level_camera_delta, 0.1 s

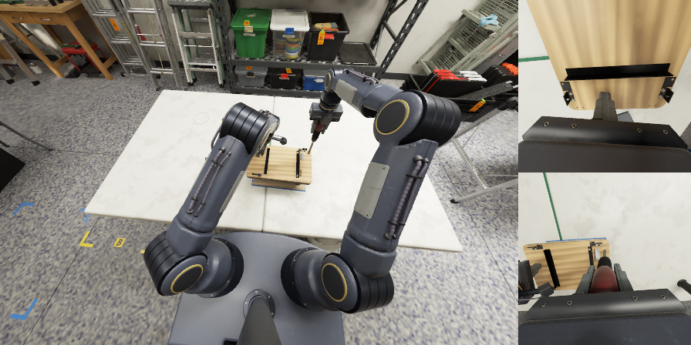R 250 534 540, 0 100 3, 99 0 -10, 34. L -6 686 529, -20 98 6, -27 0 -96, 0. Base. Camera 798, 0 85 52, 100 0 0

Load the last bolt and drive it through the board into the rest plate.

R500503501500500500466 L500500500 B500500500
